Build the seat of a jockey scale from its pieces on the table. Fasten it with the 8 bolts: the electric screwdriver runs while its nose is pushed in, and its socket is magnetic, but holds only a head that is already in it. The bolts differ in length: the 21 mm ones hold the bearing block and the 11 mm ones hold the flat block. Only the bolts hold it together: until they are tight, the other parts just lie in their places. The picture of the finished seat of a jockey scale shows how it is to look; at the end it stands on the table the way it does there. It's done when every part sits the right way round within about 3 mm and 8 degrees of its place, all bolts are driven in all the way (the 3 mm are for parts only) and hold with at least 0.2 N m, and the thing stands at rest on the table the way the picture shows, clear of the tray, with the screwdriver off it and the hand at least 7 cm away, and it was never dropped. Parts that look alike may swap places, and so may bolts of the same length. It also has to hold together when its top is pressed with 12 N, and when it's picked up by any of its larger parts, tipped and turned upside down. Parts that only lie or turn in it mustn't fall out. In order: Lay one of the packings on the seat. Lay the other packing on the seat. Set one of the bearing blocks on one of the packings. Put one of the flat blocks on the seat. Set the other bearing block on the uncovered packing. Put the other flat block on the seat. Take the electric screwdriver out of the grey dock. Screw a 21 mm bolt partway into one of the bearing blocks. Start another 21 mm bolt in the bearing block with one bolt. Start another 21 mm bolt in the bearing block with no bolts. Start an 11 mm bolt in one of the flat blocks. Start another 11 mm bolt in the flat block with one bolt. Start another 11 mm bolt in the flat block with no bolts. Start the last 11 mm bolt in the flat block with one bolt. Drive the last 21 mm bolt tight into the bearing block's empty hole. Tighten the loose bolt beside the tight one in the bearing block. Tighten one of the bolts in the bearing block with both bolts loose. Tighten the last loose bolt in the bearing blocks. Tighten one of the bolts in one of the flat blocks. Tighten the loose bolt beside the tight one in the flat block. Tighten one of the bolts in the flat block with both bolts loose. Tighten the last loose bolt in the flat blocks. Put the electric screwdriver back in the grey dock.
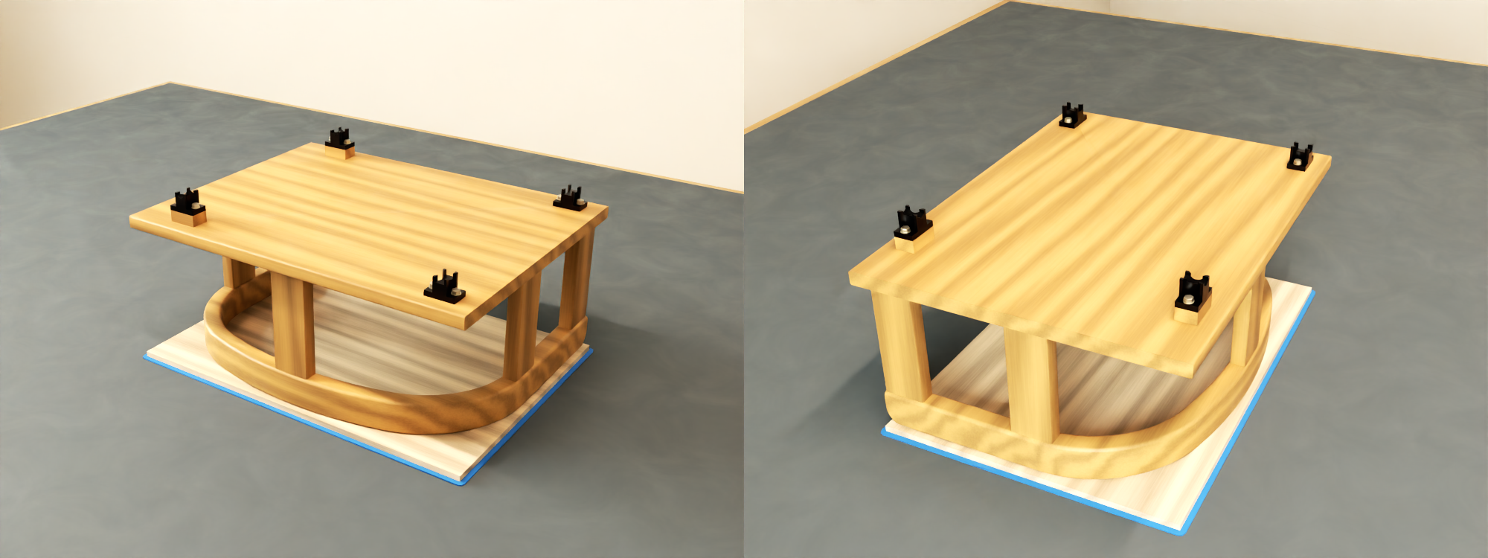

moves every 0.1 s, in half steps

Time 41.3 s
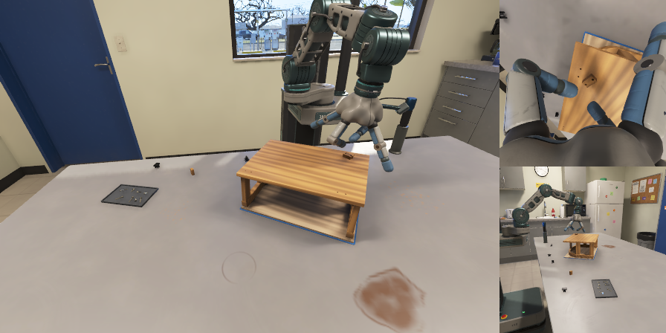C530 R562569395490599514418500443028t500477628i624500638m500524628r376500638e557486454

hold
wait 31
R501502498
R503506497
R506514492502502499500
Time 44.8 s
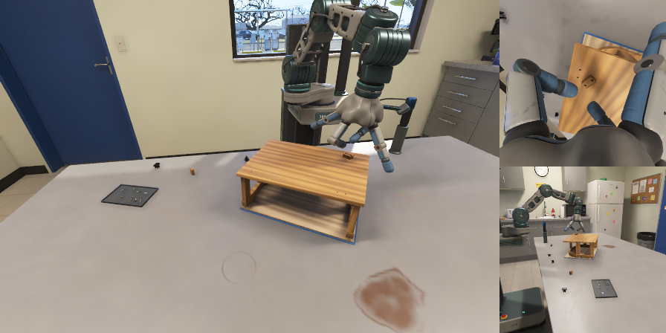C530 R563570395490599514418500443028t500477628i624500638m500524628r376500638e557486454

R509520489
R508526490500502500500
R505526495
R502522499
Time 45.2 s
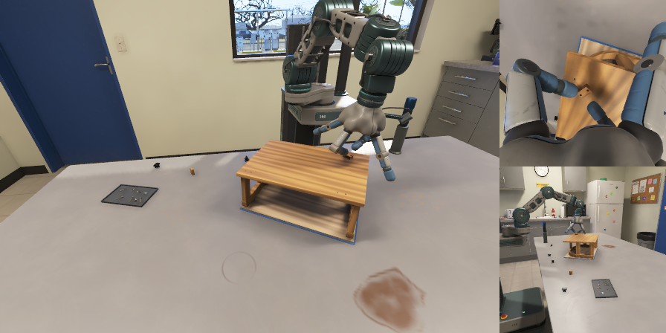C530 R564575393490598515417500445028t500477628i624500638m500524628r376500638e558489451

R502518499e498512499
R500510500
R498504501
hold
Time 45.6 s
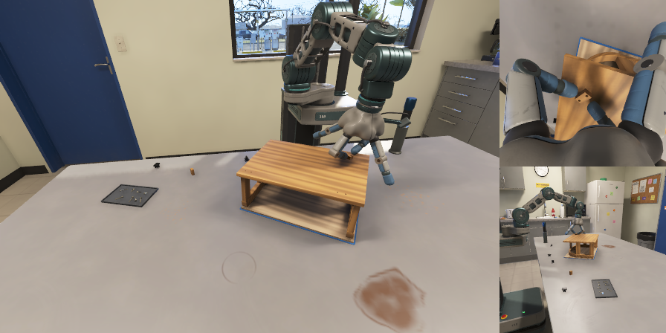C530 R564578393491598515417500445028t500477628i624500638m500524628r376500638e558490450

hold
Rt500505500m500495500
hold
Rt500505500m500495500
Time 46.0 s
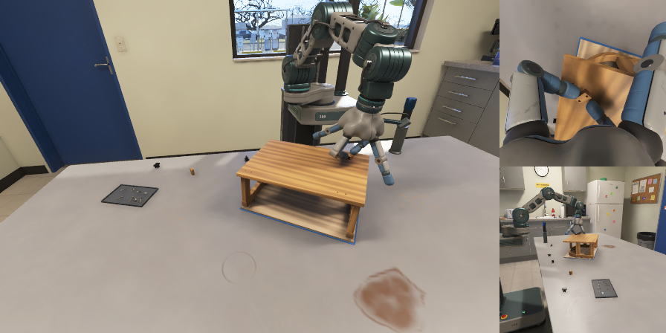C530 R564578393491598515417500445020t500481628i624500638m500520628r376500638e558490451

Rt500505500m500495500
Rt500505500m500495500
Rt500505500m500495500
Rt500505500m500495500
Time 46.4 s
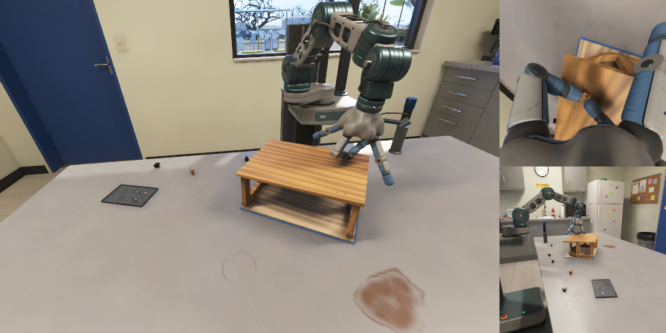C530 R564578393491598515417500445009t500487628i624500638m500515628r376500638e558490451

Rt500500499m500500499
Rt500500499i498500502m500499498r501500501
Ri496500503r503500503
Rt500502499i496500504m500497498r504500504
Ri496500504m500498500
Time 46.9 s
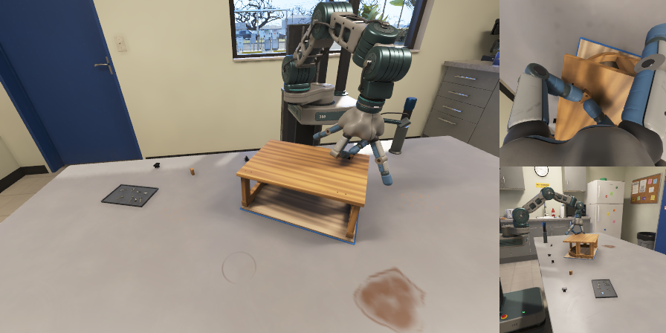C530 R564578393491598515417500445008t500487627i621500641m500514626r379500641e558490451

Ri494500505r503500502
Ri497500503r502500502
Ri499500501
Ri499500500r504500503
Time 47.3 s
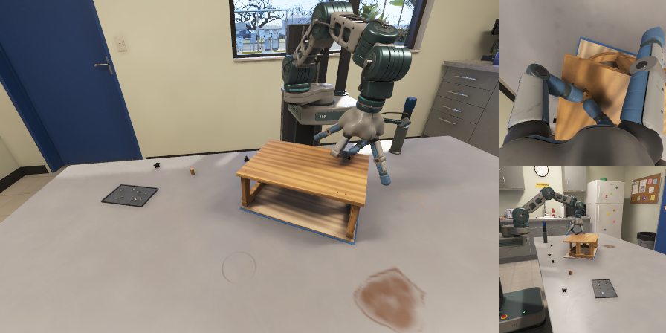C530 R564577393491598515417500445007t500488626i618500644m500514627r381500643e558490451

Ri501500499r502500501
R500500500i499500500
R500494500i497500502r502500502
R501482502500494500500
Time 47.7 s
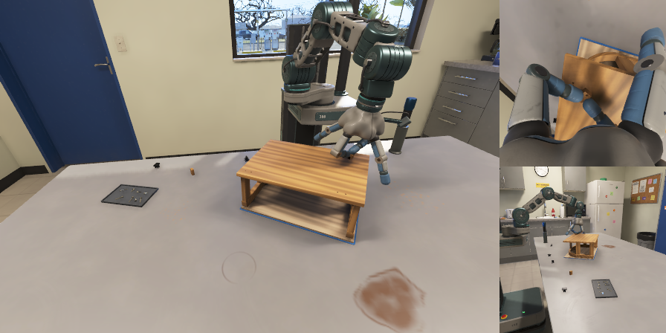C530 R564577393491598515417500444007t500488627i616500645m500514627r384500645e558490451

R497468505500486500500m500499499r503500502
R495468512500466500500r500500499
R492478523500442500500r498500498
R490492525500438500500r501500500
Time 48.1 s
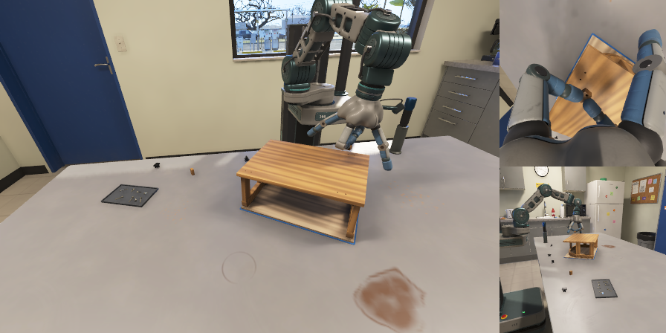C530 R563571396487599511439500421007t500488627i614500646m500514627r385500645e558485455

R491504521501448502500r501500501
R495510512501466502500
R499510504
hold
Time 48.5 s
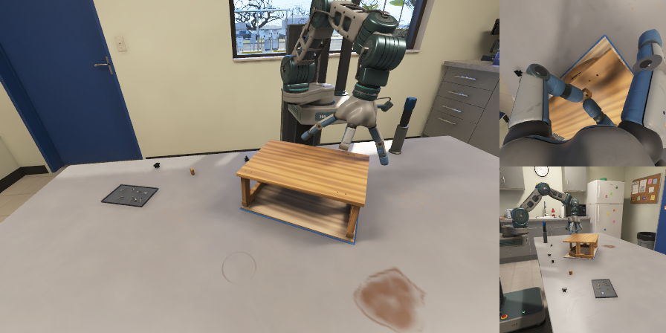C530 R562573399484598508456500410007t500488627i614500646m500514627r386500646e558483459

R500502500
hold
hold
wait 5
Rt500500501
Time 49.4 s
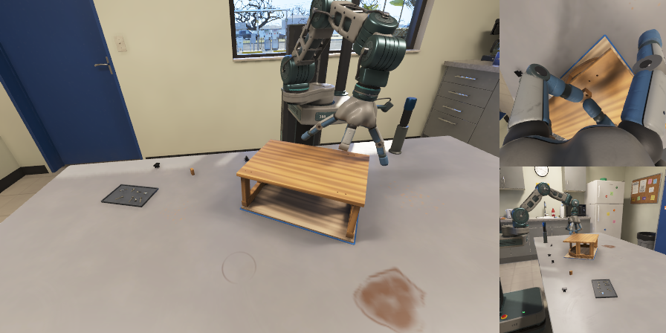C530 R562573399484598508456500410007t500488627i614500646m500514627r386500646e558483459

R506502498
R512502497
R515504496t500501499
R517504495
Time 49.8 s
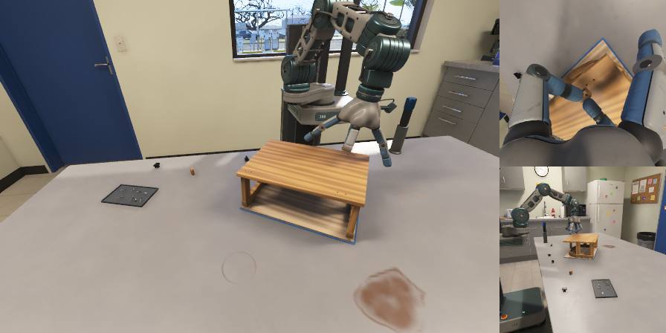C530 R564574398484598508455500410007t500488628i614500646m500513627r386500646e560483458

R519504495
R519506495500498500500
R514510496m500499499
R508514498
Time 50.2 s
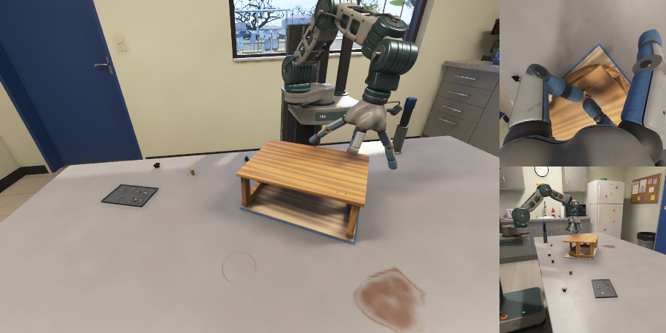C530 R568575397484598508456500410007t500488627i614500646m500513627r386500646e562484456

R502512499
R502510499
R500508500
hold
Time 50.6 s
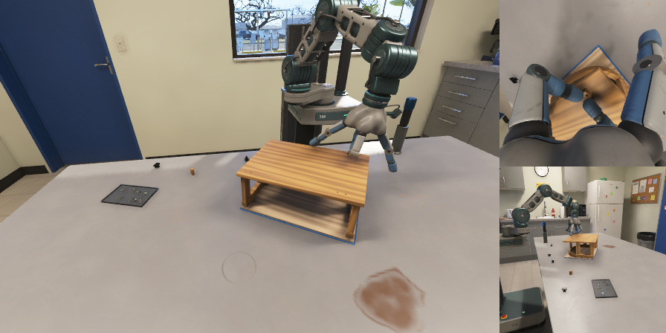C530 R568577397484598508456500410007t500488627i614500646m500514627r386500646e562485456

Rm500498499
hold
hold
hold
Rt500500501
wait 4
Rm500499500
Rt500499500m500501500
Rt500496500m500504500
Rt500493500i501500500m500506500r499500500
Rt500488500i505500496m500512500r495500496
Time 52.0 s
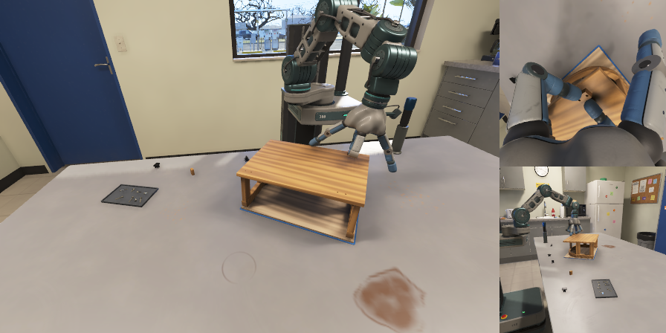C530 R568578397484598508456500410015t500483627i615500646m500517627r385500646e562485456

Rt500491500i507500494m500508500r493500494
Rt500495500i507500494m500505500r493500494
Ri505500495r494500495
hold
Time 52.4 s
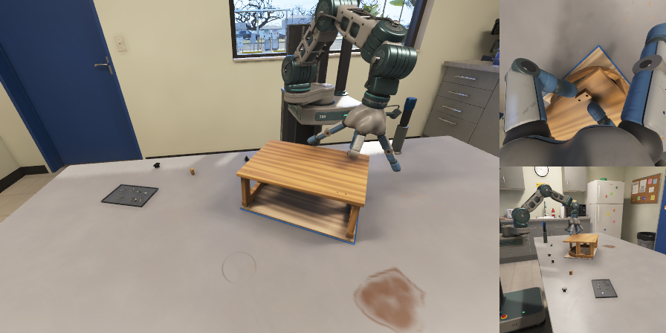C530 R568577397484598508456500410029t500476627i622500640m500524627r378500640e562485456

Ri502500498
hold
Rr499500499
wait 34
R500498500
R500492500
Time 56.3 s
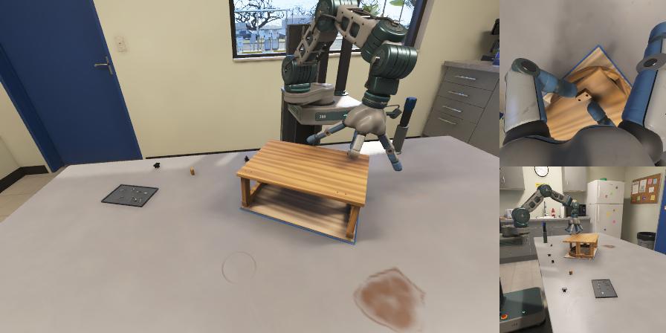C530 R568577397484598508456500410029t500476627i624500638m500524627r376500638e562485456

R500480500
R499470498
R499472498e498498507
R500484500
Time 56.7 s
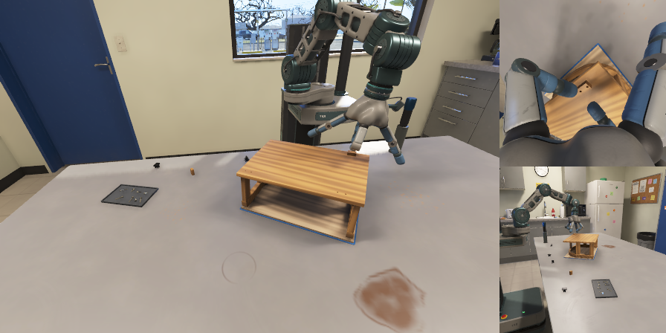C530 R568572397484598508456500410029t500476627i624500638m500524627r376500638e562484457

R500494500
hold
hold
hold
hold
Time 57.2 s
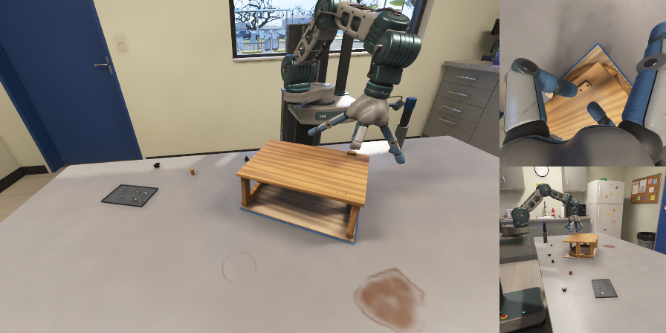C530 R568571397484598508456500410029t500476627i624500638m500524627r376500638e562484457

B502500500
B512500500
B527500500
R501504496500500500500 B540500500
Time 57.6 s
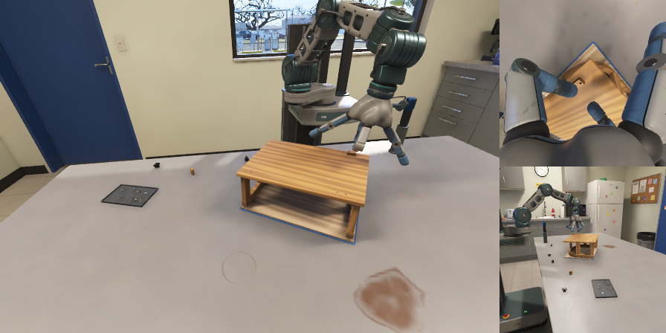C530 R569571391484598508456500410029t500476627i624500638m500524627r376500638e562484451

B545500500
B543500501
B533500501
B518500500
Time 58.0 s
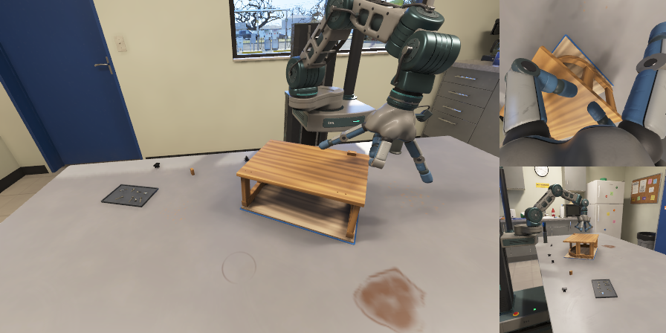C530 R571572372484598508456500410029t500476627i624500638m500524627r376500638e564484433

hold
hold
hold
hold
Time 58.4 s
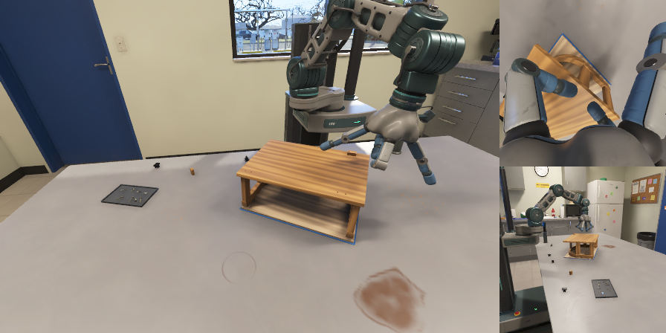C530 R571571371484598508456500410029t500476627i624500638m500524627r376500638e564484432

hold
hold
hold
hold
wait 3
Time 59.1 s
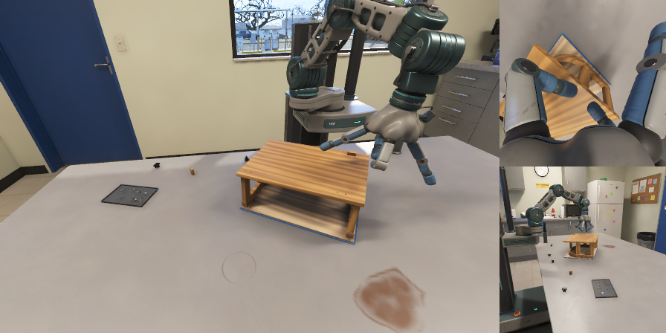C530 R571571372484598508456500410029t500476627i624500638m500524627r376500638e564484432

R500496500
R500492500
R500482500499500498500
R500468500499500496500
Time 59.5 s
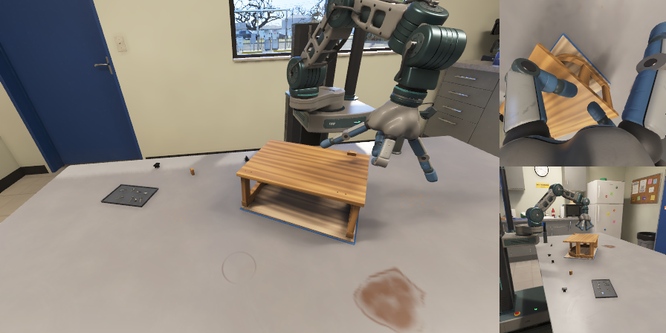C530 R571569372485599507456500410029t500476627i624500638m500524627r376500638e564483433

R498460499495500489500
R498458501490500480500
R497464503490500478500
R499476502493500483500
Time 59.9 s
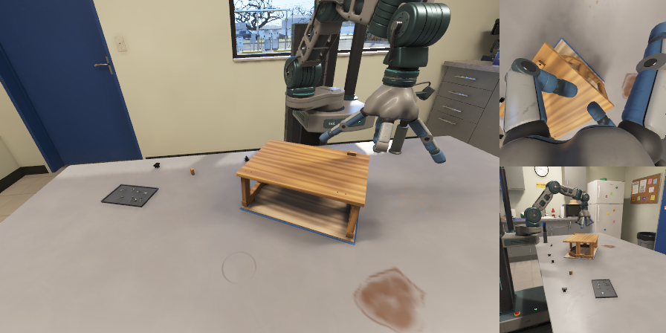C530 R570560372497600501456500410029t500476627i624500638m500524627r376500638e557479439

R502490501497500490500
R500498500499500496500
hold
R500500500
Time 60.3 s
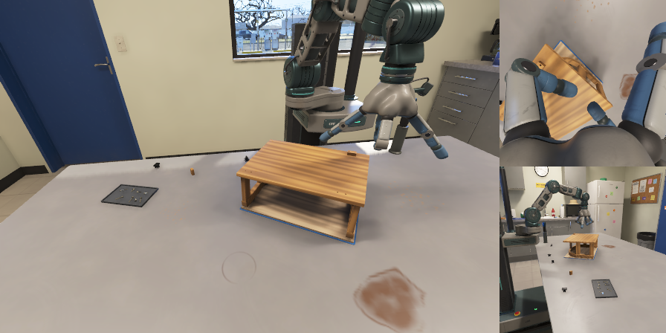C530 R571560372500600500456500410029t500476627i624500638m500524627r376500638e555479440

hold
Rt500500501m500500501
Rt500492513m500508513
Rt500473527m500530528
Rt500450530m500555531
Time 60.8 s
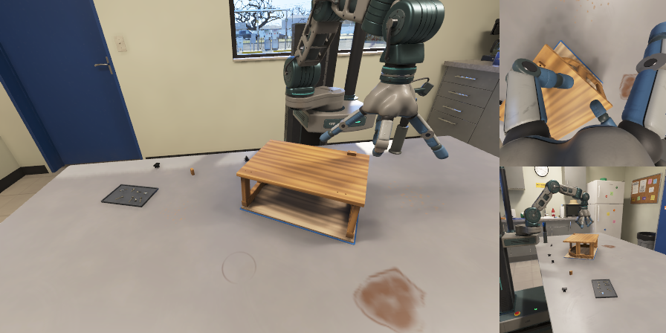C530 R571560372500600500456500410059t500460647i624500638m500538646r376500638e555479440

Rt500443518m500557520
hold
Rm500524498
Rt500491498
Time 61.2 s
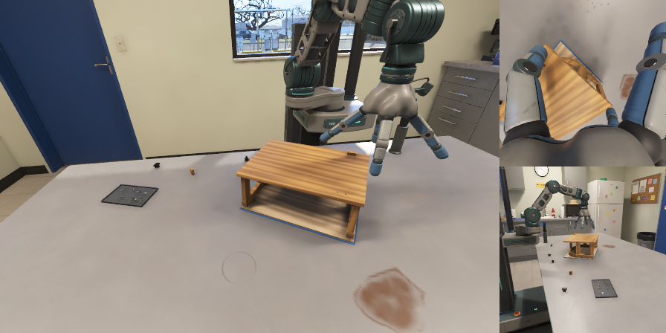C530 R571560372500600500456500410159t500411659i624500638m500589659r376500638e555479440

hold
hold
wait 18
R498500501t500509500m500491500
R494500502t500512500m500488500
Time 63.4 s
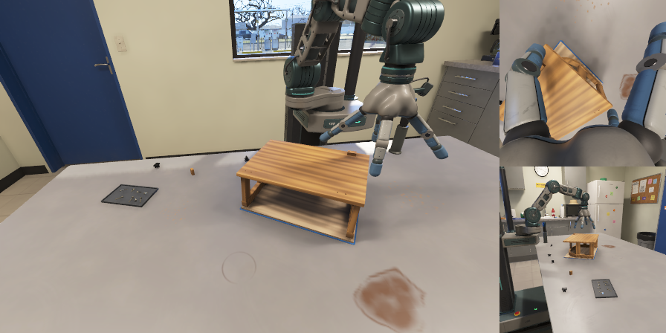C530 R571560372500600500456500410159t500411658i624500638m500589658r376500638e555479440

R479500508500496500500t500511500
R455502518500490500500t500511499m500490499
R433502527500484500500t500511500m500490500
R416500533500480500500t500511500m500489500
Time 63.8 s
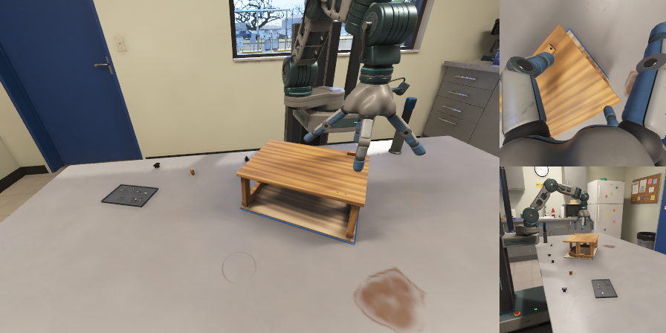C530 R559560376500600500465500406131t500426658i624500638m500576658r376500638e550477444

R406498536500478500500t500512500m500489500
R403496539500478500500t500511500m500489500e455496541
R403496539500480500500t500511500m500489500
R406498542500480500500t500512500m500489500
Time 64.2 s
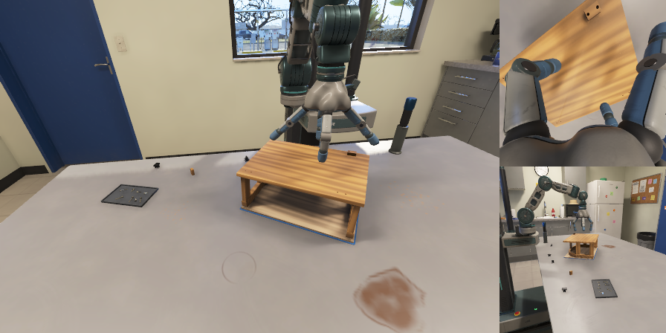C530 R538560385500600500481500402105t500440658i624500638m500564658r376500638e541475453

R408498542500478500500t500512500m500489500
R407498540501478502500t500512500m500489500
R407500538502480501500t500512500m500488500
R407502538502480499500t500512500m500488500
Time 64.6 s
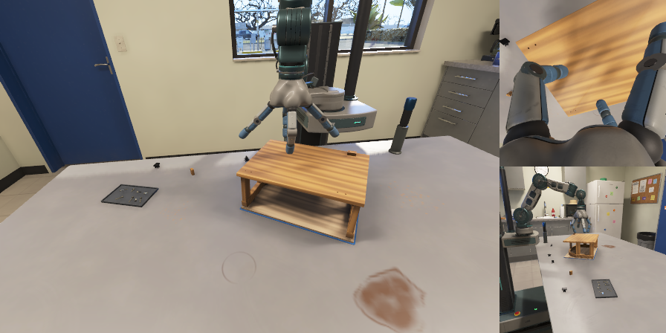C530 R518560393500600500497500400077t500455658i624500638m500551658r376500638e533474461

R405504538500478500500t500513500m500488500
R403504539501478502500t500513500m500487500
R404502536501478502500t500513500m500487500
R402500537500480500500t500512500m500487500e460514519
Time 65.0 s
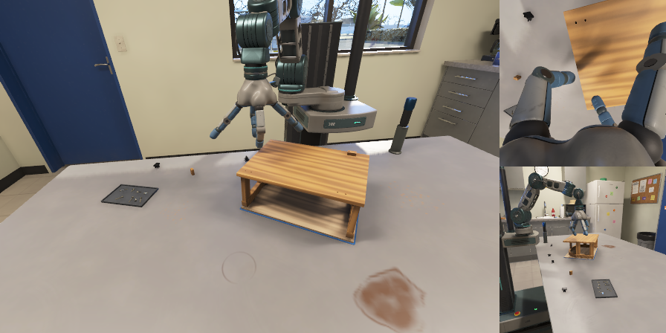C530 R497560402500600500514500401047t500470658i624500638m500536658r376500638e525475465

R403500539500480500500t500506500m500487500
R405502540501478502500t500503499m500496499
R411512537501480502500t500511496i497500503m500485494r502500502
R416528533500482500500t500518491i493500506m500475487r505500504
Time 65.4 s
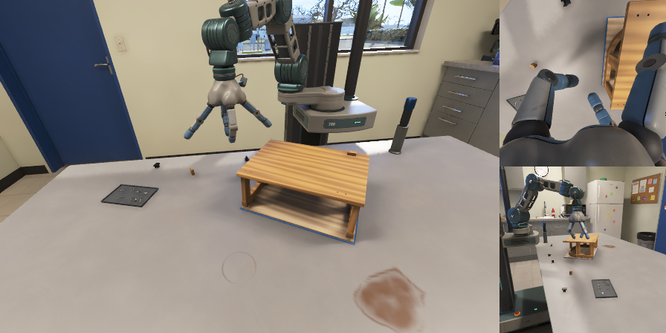C530 R477562411501600500530500404025t500480656i623500639m500524655r377500639e516478468

R417542531498482501500t500519491m500473486r507500506
R419552530499482502500t500509495i493500505m500484492r507500506
R422558532501482502500t500486507i504500497m500514509r496500497
R424562531501482502500i507500494e452544501
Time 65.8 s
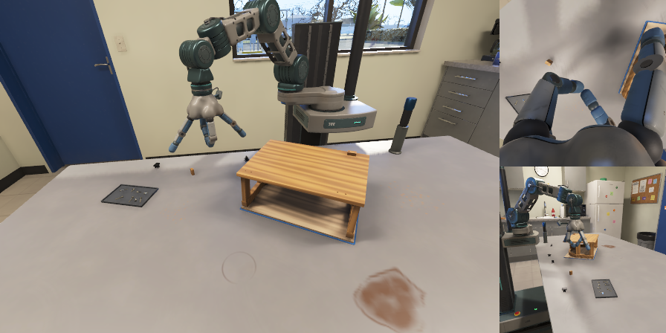C530 R460574418501600500543500410008t500485654i619500643m500512651r381500643e506485468

R424562531499484502500
R424562533499484502500r497500497
R427562530501484502500m500503501
R434560524501486502500r499500499
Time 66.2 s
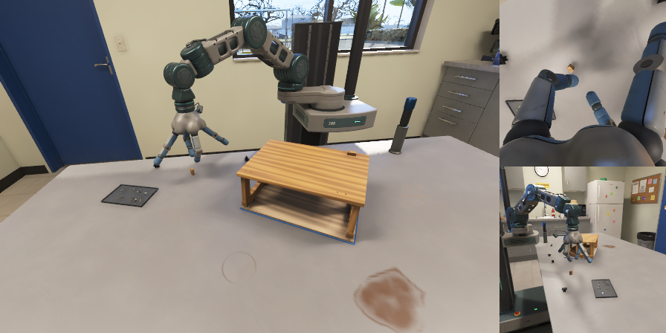C530 R443587425501600501554500416027t500477657i624500638m500523657r377500639e496495468

R448556520499488502500
R468546513499492502500
R487534506
R496520499
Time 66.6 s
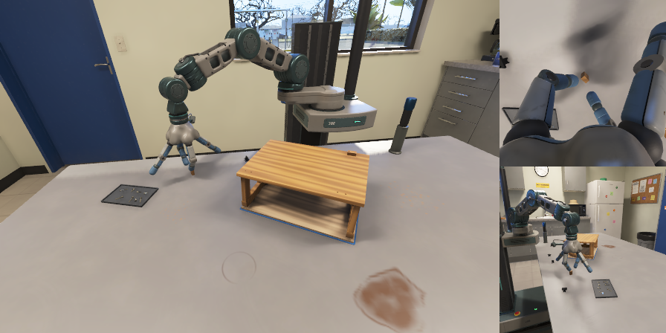C530 R437596427500600500558500419028t500477657i624500638m500523657r376500638e490503468

R500510500
R500502500
R500500500500500500500
hold
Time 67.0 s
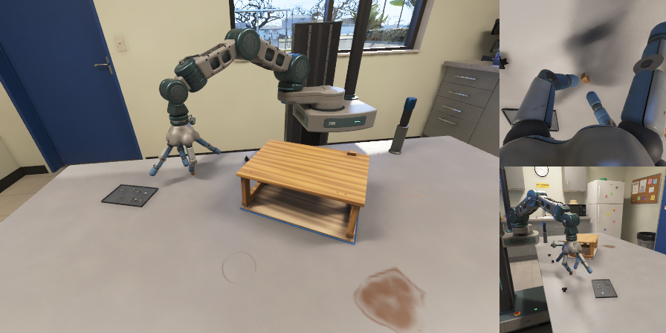C530 R437597427500600500558500419028t500477657i624500638m500523657r376500638e490504467

hold
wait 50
R502504501500504500500
R505510505500506500500
R509518510500510500500
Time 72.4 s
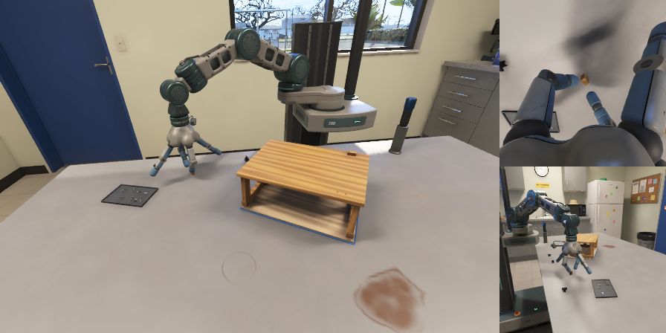C530 R438598428500600500556500417028t500477657i624500638m500523657r376500638e490504468

R509524512500510500500
R504526507500506500500
R501522502
R500512500
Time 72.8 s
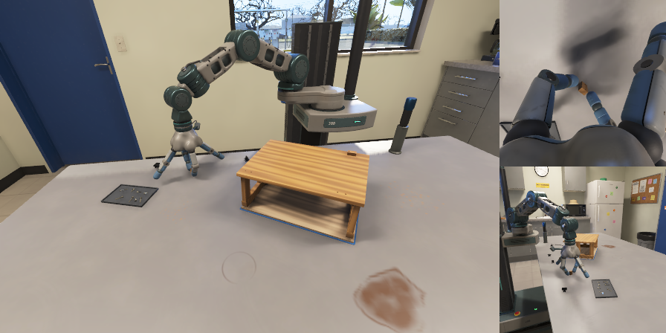C530 R439603429500600500552500415028t500477657i624500638m500523657r376500638e490505468

R500504500e501508504
hold
hold
hold
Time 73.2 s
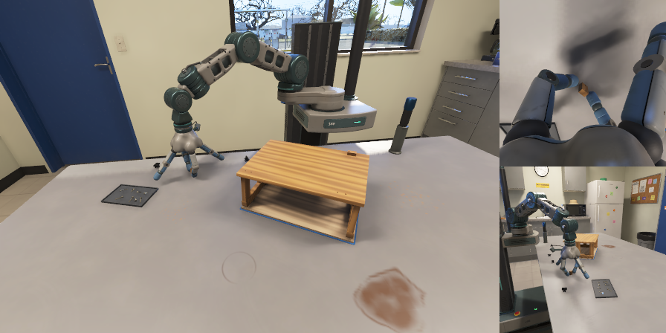C530 R439604429500600500552500415028t500477657i624500638m500523657r376500638e490506468

Rt500505500m500495500
hold
Rt500505500m500495500
Rt500505500m500495500
